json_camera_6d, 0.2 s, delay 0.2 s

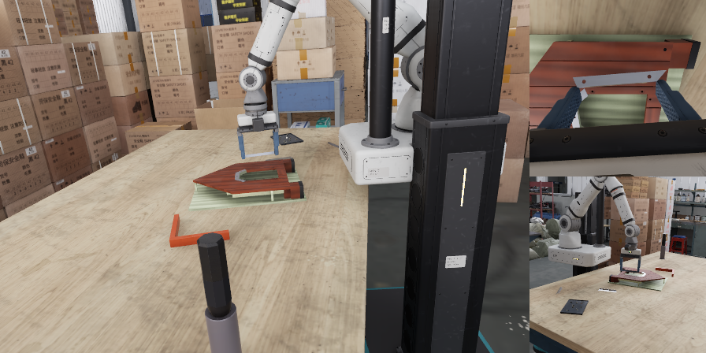R -15 -73 1188, 8 93 35, 99 -13 10, 92. Base. Camera 427, -8 -94 -34
{"arm": {"position": [-0.015, -0.073, 1.188], "rotation": [-0.134, -0.333, 0.933, 0.987, -0.125, 0.097], "gripper": 0.092}, "base": [0.000, 0.000, 0.000]}

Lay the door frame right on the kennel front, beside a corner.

{"arm": {"position": [-0.012, -0.058, 1.157], "rotation": [-0.042, -0.339, 0.940, 0.996, -0.091, 0.012], "gripper": 0.089}, "base": [0.000, 0.000, 0.000]}
